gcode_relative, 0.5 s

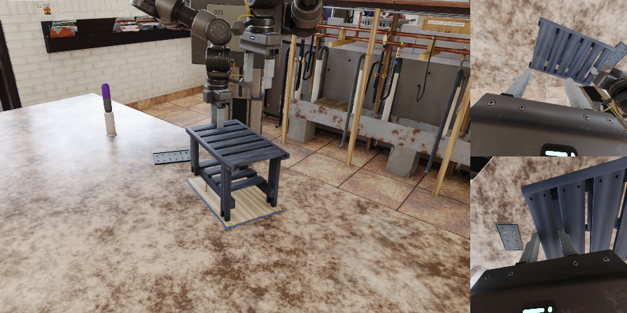R 470 10 204, 0 -1 -100, 77 64 -1, 37. L 637 155 399, 0 0 -100, -71 -70 0, 70. Base. Camera 1545 254 624, -89 -15 -44, -18 98 3

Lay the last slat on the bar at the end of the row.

T1 G91 G1 X-0.7 Y-1.1 Z-1.0 A0.1 B0.2 C0.0 S51.6
